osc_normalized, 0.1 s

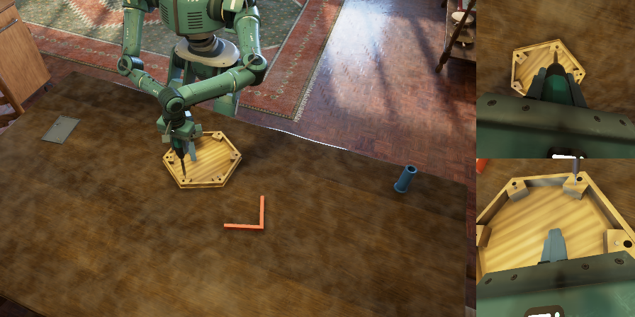R 478 197 23, 57 48 -67, 64 -77 0, 0. L 579 216 195, -1 0 -100, 0 -100 0, 34. Base. Camera 1259 703 1111, -59 -24 -77, -38 92 0

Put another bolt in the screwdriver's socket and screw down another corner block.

[0.000, 0.000, 0.000, 0.000, 0.000, 0.000, 1.00, 0.004, 0.002, -0.018, 0.000, 0.000, 0.000, 1.00, 0.000, 0.000, 0.000]
